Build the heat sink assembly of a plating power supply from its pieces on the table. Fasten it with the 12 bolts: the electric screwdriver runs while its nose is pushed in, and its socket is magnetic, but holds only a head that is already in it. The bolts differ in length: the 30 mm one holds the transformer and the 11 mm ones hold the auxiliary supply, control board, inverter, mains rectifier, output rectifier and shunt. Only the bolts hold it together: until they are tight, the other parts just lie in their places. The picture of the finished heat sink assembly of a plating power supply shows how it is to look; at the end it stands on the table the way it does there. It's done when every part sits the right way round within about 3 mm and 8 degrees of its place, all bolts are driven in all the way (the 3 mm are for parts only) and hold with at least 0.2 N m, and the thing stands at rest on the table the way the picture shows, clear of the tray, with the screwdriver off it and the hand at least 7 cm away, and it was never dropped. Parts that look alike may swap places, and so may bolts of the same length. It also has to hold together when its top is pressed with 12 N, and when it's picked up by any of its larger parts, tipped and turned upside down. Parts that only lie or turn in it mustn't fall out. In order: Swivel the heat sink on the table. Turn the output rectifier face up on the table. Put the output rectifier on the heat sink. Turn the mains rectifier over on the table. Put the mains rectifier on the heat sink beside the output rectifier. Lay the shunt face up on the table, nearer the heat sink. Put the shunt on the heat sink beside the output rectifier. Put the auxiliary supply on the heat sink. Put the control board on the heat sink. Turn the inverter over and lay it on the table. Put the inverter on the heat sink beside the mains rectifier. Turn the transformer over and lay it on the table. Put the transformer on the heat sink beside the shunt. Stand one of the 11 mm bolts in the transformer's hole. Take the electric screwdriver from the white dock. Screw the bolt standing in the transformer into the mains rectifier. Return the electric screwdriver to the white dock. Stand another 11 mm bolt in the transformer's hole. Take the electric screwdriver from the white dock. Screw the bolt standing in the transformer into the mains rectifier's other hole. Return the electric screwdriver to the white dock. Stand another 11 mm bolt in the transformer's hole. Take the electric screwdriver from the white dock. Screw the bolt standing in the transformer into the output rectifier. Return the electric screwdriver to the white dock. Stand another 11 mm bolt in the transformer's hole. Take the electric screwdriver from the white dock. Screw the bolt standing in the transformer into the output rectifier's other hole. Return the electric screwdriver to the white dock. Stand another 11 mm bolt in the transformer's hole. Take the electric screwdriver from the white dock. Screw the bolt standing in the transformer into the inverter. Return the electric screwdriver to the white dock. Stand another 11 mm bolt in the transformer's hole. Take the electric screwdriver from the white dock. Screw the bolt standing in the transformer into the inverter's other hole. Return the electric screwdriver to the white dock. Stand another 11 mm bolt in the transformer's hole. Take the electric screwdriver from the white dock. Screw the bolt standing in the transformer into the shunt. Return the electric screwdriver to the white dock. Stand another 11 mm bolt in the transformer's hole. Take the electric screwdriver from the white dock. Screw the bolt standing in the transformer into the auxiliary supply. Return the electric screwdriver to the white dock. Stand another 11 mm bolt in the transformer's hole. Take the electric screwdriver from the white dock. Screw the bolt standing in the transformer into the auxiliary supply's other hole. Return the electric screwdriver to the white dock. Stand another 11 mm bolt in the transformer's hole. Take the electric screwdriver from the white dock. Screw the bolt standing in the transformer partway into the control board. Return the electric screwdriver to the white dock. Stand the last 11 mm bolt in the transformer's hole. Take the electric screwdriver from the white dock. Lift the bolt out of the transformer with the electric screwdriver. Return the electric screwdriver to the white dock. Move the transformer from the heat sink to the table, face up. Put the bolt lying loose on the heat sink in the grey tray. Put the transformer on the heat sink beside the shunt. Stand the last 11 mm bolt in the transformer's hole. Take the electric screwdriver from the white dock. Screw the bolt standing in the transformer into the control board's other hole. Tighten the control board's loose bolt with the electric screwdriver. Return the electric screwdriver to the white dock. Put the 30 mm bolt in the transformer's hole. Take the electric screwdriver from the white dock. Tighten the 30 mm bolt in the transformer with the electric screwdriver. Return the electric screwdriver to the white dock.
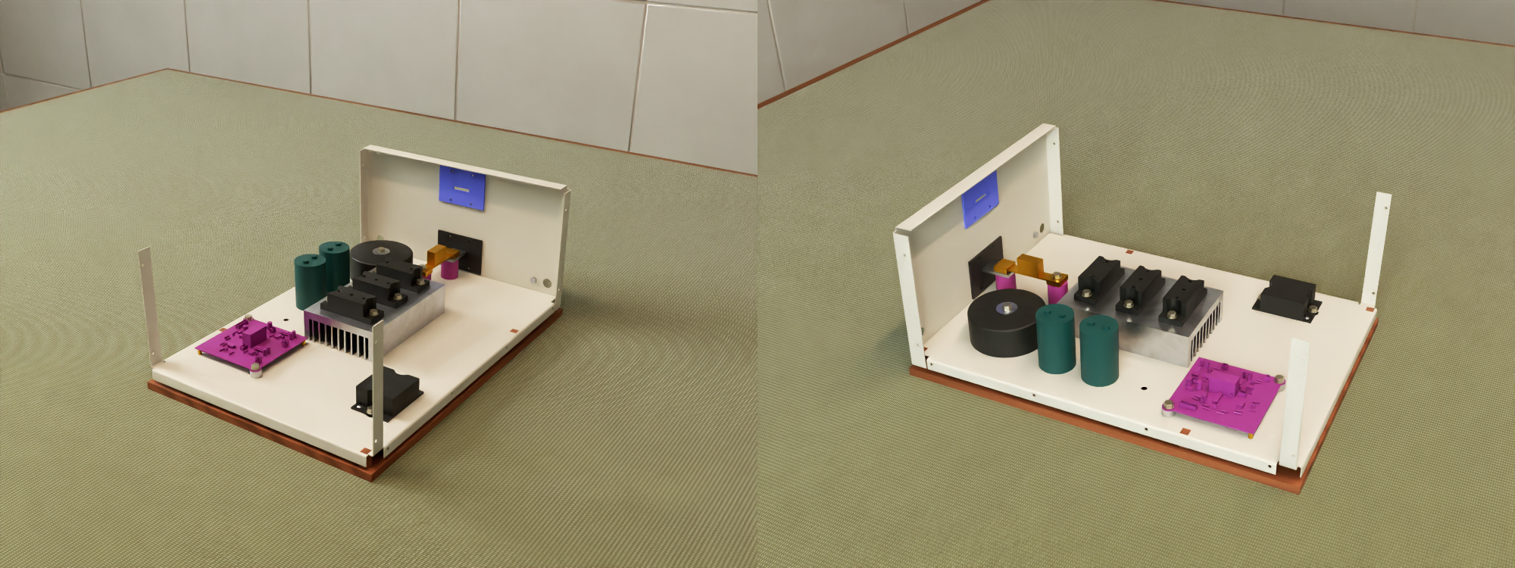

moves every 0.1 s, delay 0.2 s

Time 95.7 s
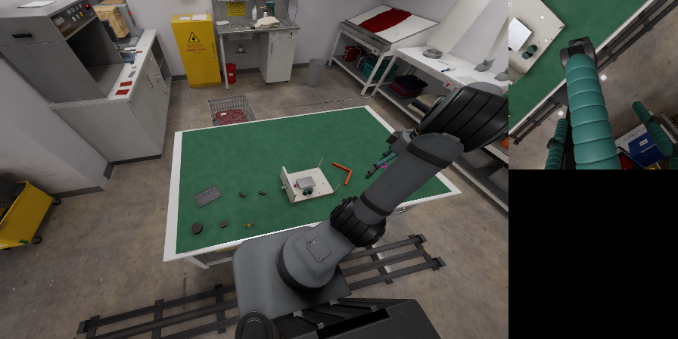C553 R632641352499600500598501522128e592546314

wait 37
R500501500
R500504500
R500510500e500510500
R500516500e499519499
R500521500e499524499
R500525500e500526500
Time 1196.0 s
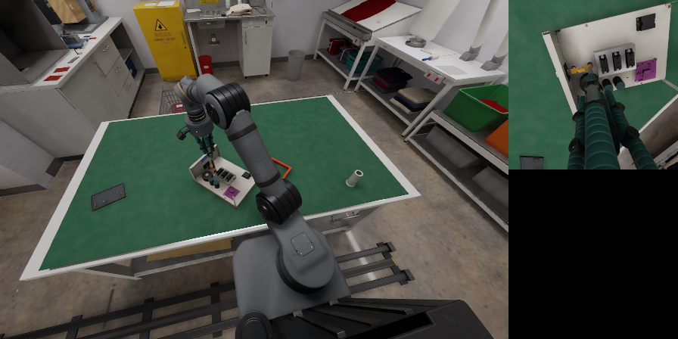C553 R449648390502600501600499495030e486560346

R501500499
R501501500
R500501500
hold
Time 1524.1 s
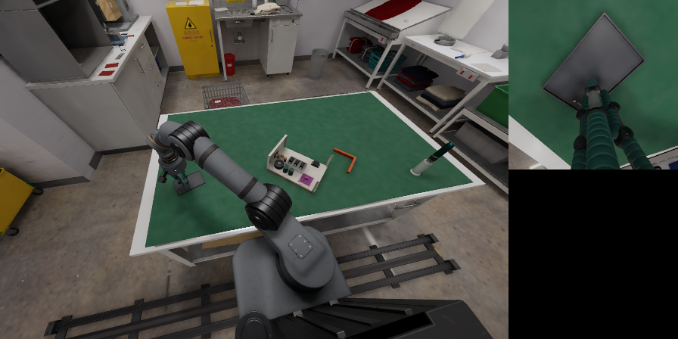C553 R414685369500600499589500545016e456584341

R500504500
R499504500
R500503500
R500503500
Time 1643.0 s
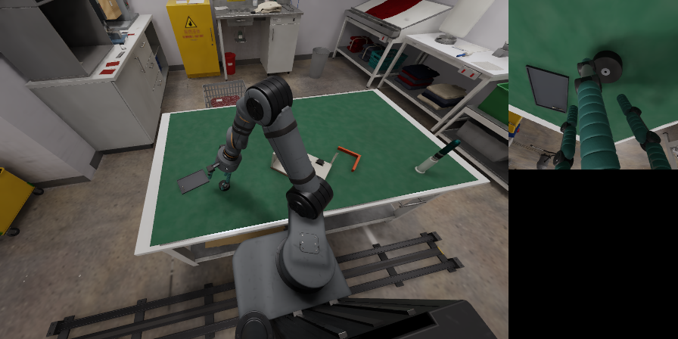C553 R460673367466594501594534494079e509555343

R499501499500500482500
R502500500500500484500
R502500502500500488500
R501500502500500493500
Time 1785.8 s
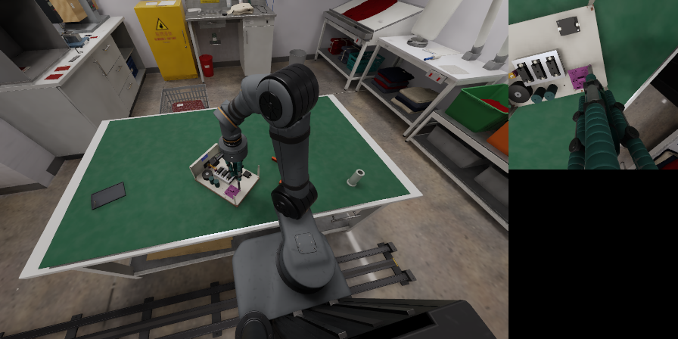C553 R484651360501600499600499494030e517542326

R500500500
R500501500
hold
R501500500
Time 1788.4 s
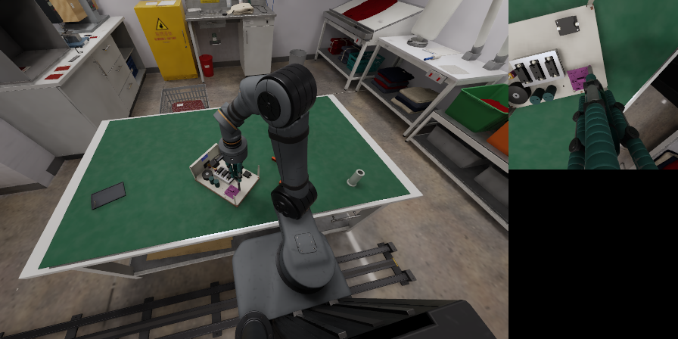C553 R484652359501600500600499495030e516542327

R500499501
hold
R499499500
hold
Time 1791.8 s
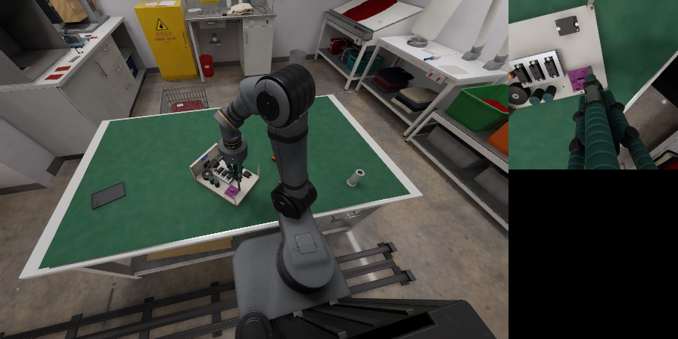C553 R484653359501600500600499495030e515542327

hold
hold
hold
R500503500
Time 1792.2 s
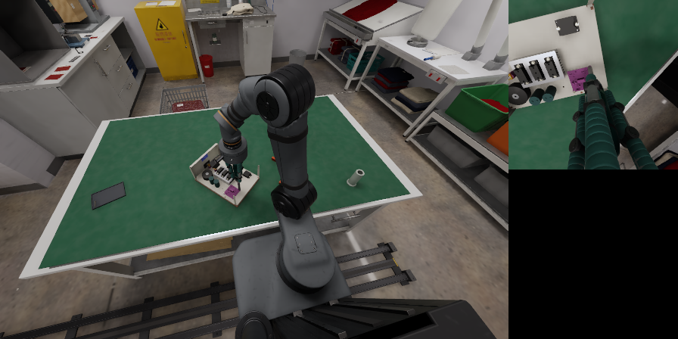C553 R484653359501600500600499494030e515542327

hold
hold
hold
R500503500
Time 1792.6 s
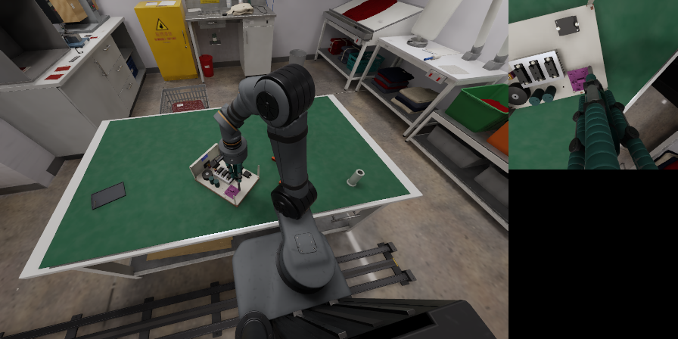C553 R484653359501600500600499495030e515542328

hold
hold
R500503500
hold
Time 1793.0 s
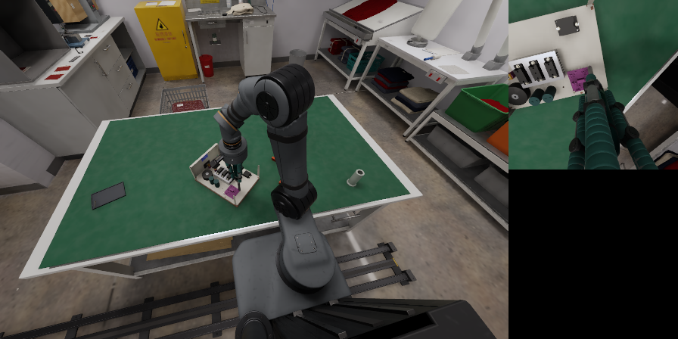C553 R484654359501600500600499495030e515542328

hold
R500503500
hold
hold
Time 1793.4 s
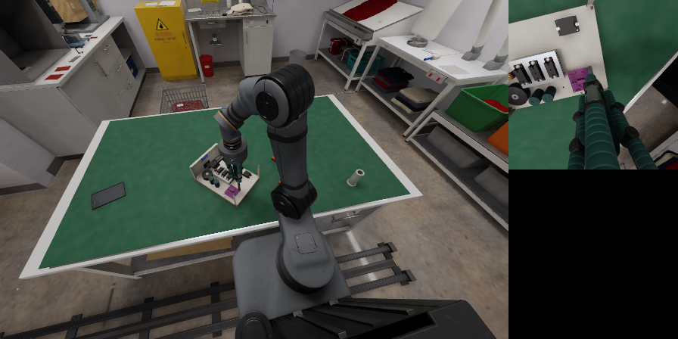C553 R484654359501600500600499495030e515542328

R500503500
hold
hold
R500503500
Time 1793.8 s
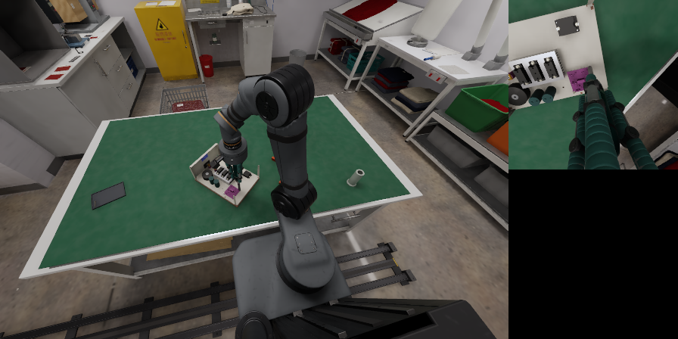C553 R484654359501600500600499495030e515542328

hold
R500503500
hold
R500503500
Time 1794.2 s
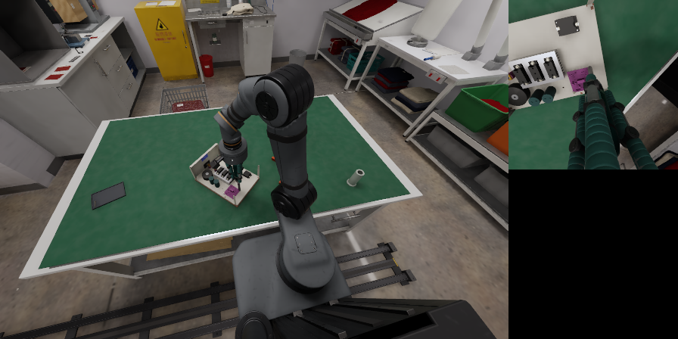C553 R484654359501600500600499495030e515542328

hold
R500503500
hold
hold
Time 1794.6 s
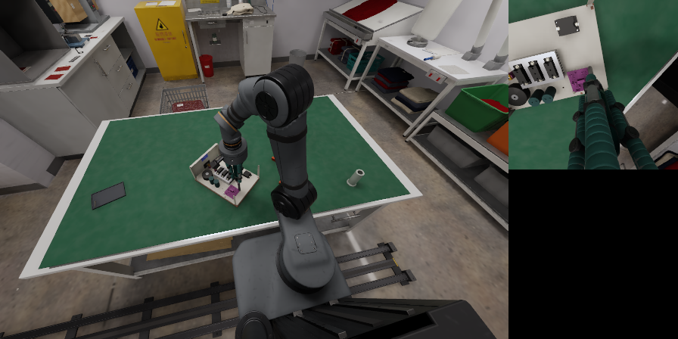C553 R484654359501600500600499495030e515543328

R500503500
hold
hold
Re490498496
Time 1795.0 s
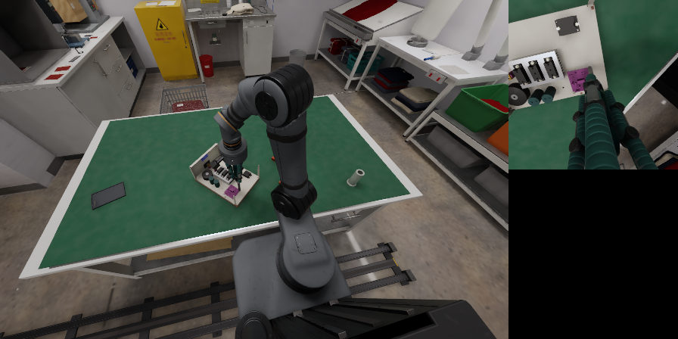C553 R484654359501600500600499495030e515543328

hold
hold
hold
R500502500
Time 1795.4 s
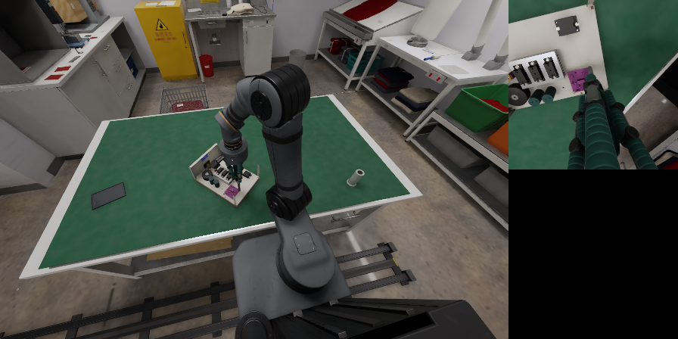C553 R484654359501600499600499494030e513542327

R500500500
R500497500
R500493500
R498485499
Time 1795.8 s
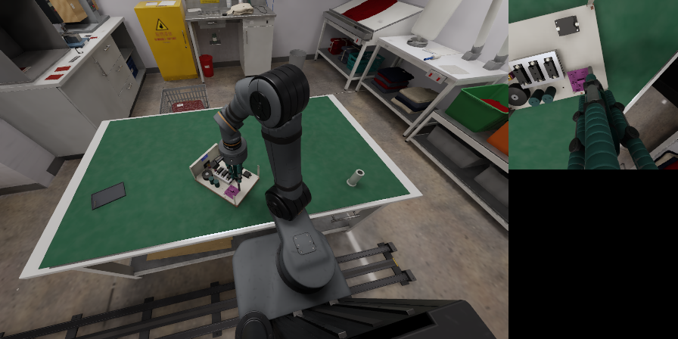C553 R484654359501600500600499495030e513542326

R495477498
R487476497
R478479496
R470489494
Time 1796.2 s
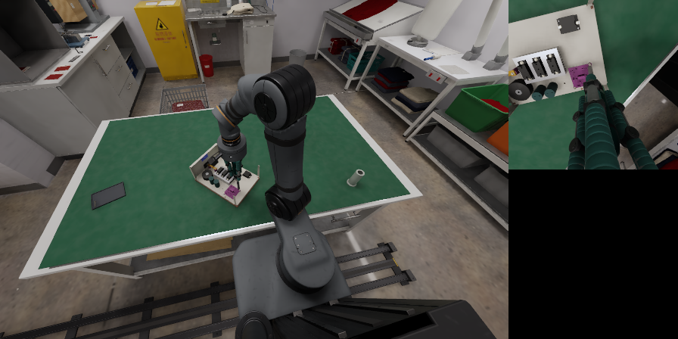C553 R483648359501600499600499494030e515541323

R466500493
R470509494
R479513496
R489512497
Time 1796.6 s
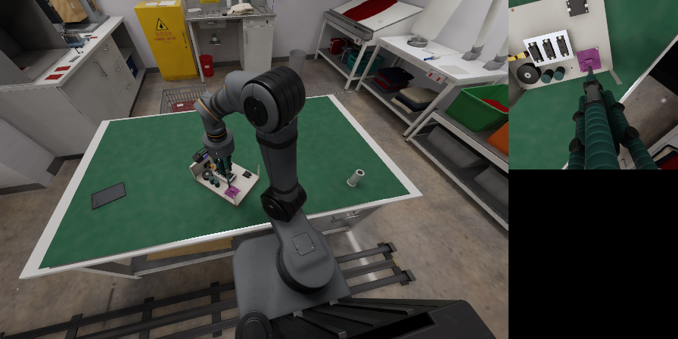C553 R471643356502600499600498495030e508542322

R496508499
R499504500
hold
R500499500
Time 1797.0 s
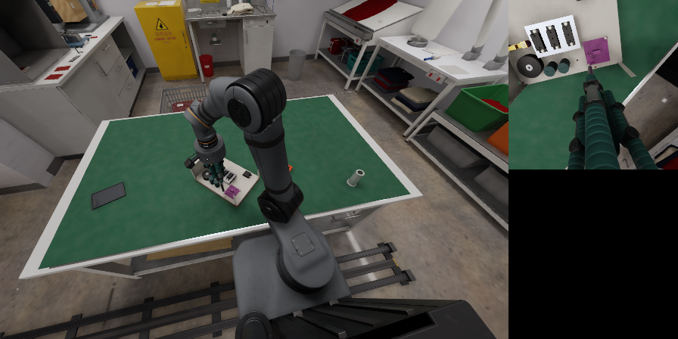C553 R465648355501600499600499495030e502543324

hold
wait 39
R500501500
R500502500
R500503500
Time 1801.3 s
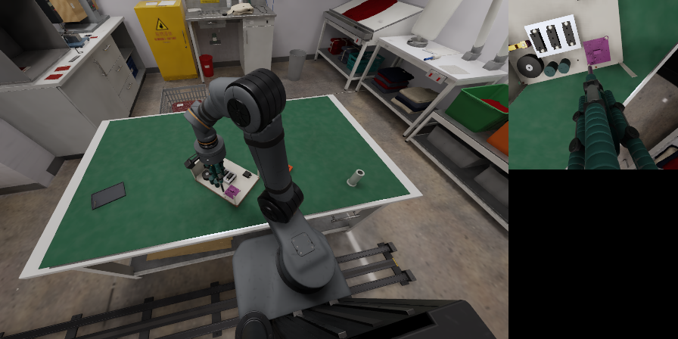C553 R465649355501600499600499495030e502543324

R501503500
R501503500
R500503501
R500502500
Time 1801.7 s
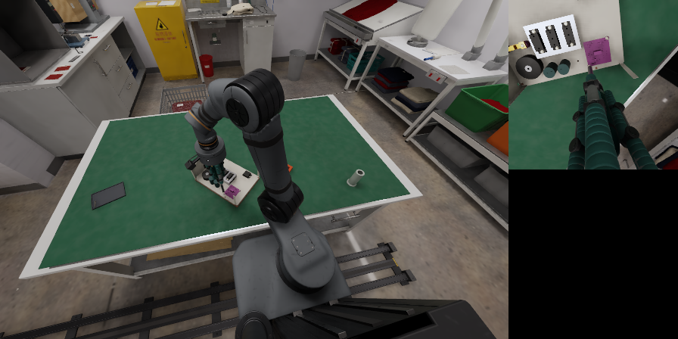C553 R465650355501600499600499495030e502543325

R500501500
R500500500
R500500500
hold
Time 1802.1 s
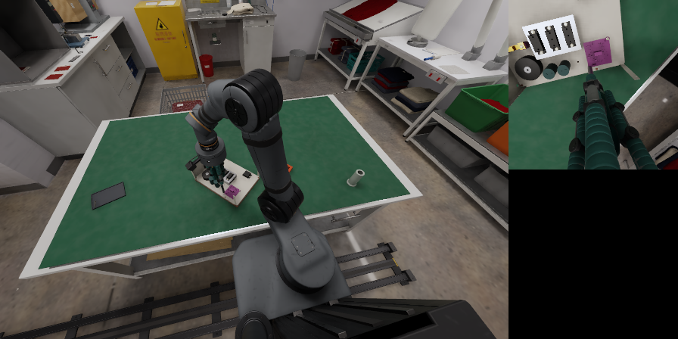C553 R465652355501600499600499494030e501544325

R500500500
R500500500
R500501500
hold
R500500499
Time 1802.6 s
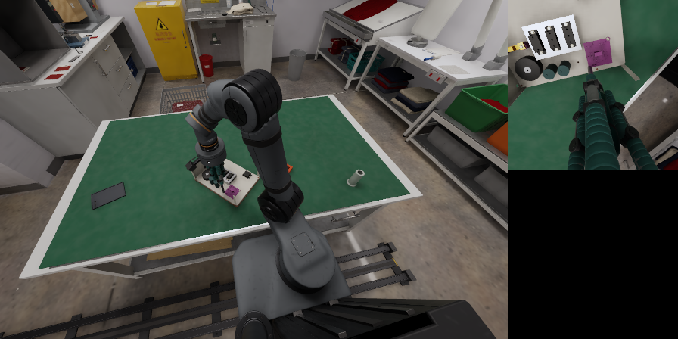C553 R465652356501600499600499495030e501544326

R500499500
hold
hold
hold
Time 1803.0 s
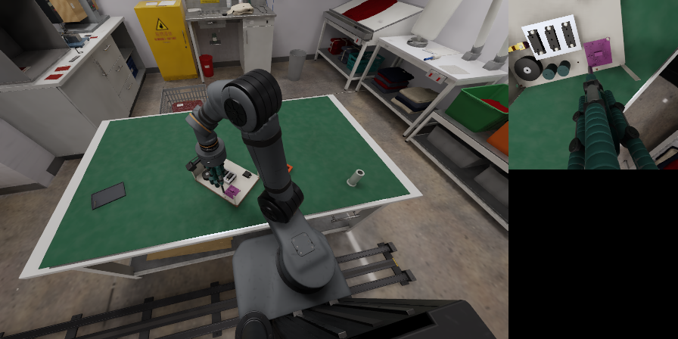C553 R465652356501600499600499495030e501544326

hold
hold
R500500500
R500502499
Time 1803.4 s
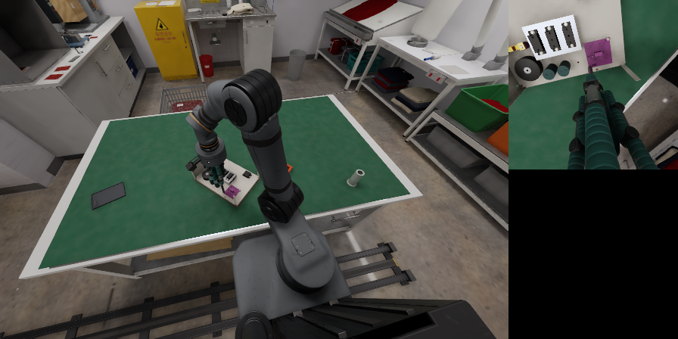C553 R465652356501600499600499495030e501544326

R500505499
hold
R500504500
hold
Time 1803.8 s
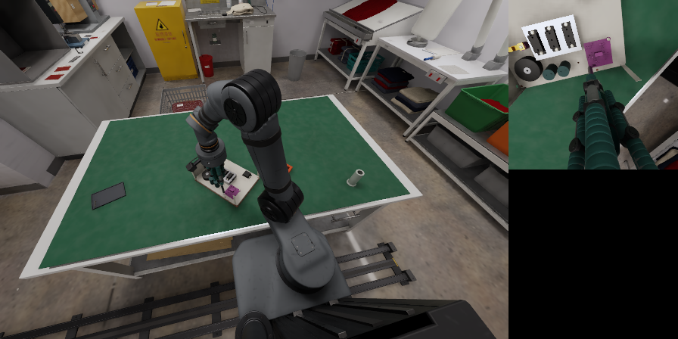C553 R464653356501600500600499494030e500544326

hold
hold
hold
hold
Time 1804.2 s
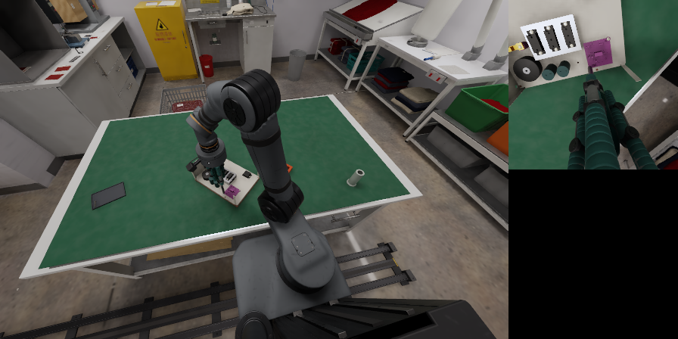C553 R464653356501600499600499494030e500544326

hold
hold
hold
hold
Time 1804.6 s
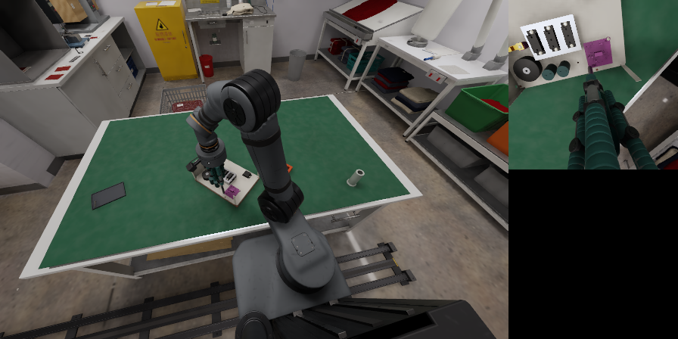C553 R464653356501600499600499494030e500544326

R500503500
hold
R500503500
hold
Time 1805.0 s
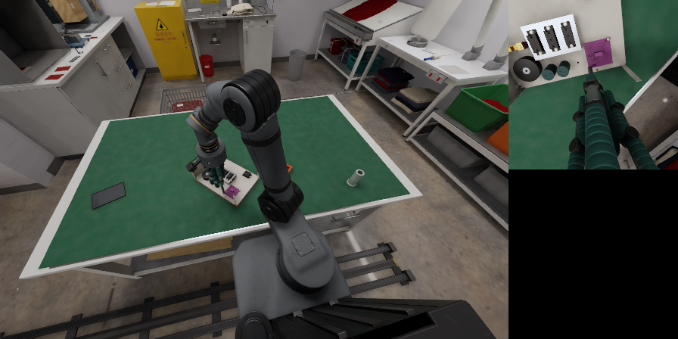C553 R464654356501600499600499494030e500544326

R500504500
hold
hold
hold
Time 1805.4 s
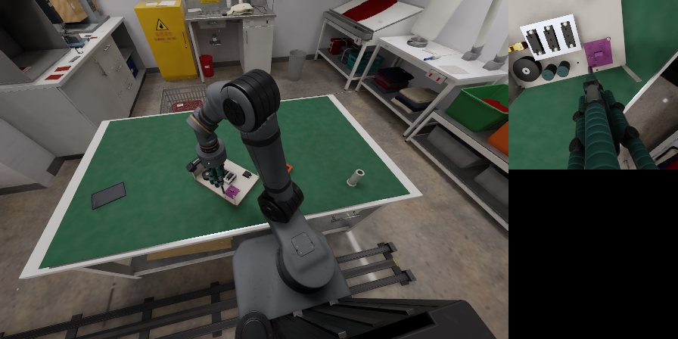C553 R464654356501600499600499494030e500544326

hold
hold
hold
R500504500
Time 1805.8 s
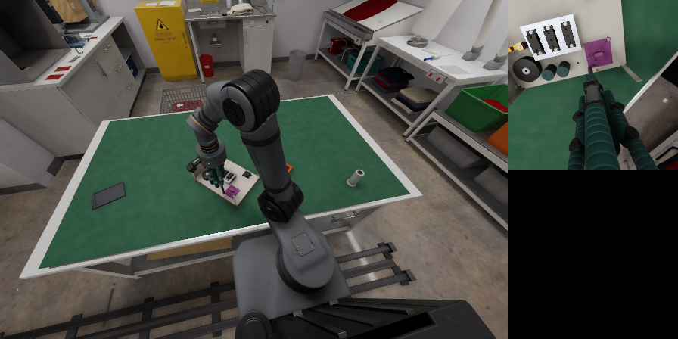C553 R464654356501600499600499495030e500544326

hold
hold
hold
hold
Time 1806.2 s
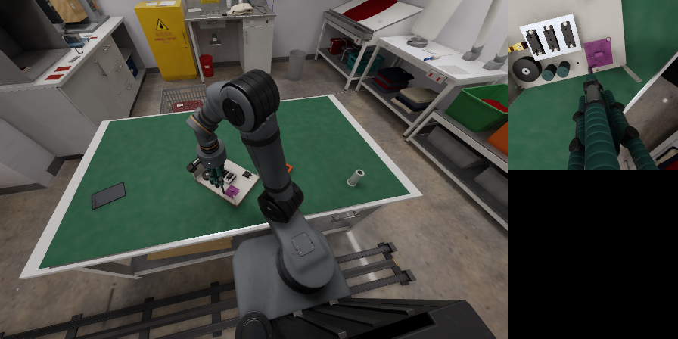C553 R464654356501600499600499495030e500544327

hold
hold
hold
hold
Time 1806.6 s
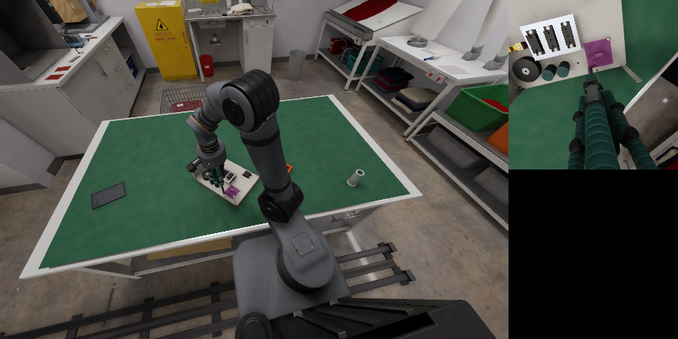C553 R464654356501600499600499495030e500544327

hold
R500503501500500500500
hold
hold
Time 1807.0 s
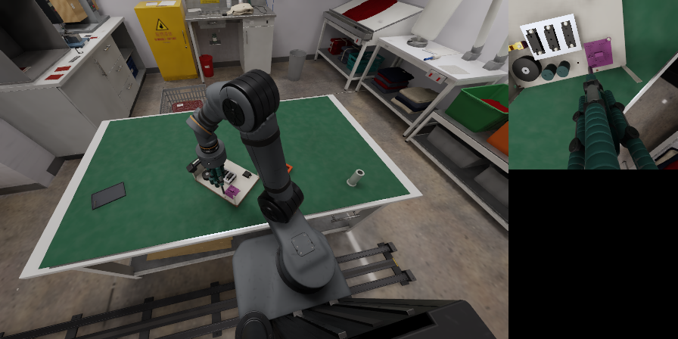C553 R464654356501600499600499495030e500544327

R501503500
hold
hold
hold
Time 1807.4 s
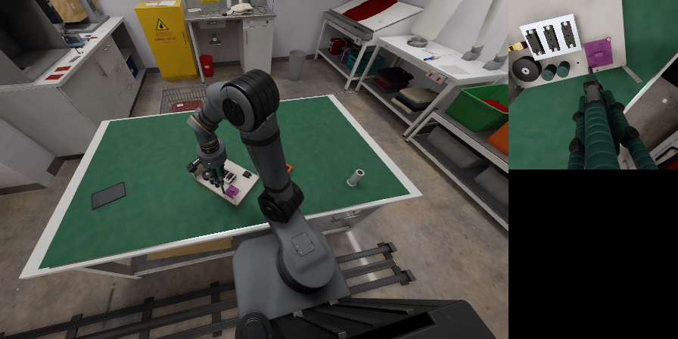C553 R464654356501600499600499495030e500544327

hold
R500502500
R500500500
R500497500
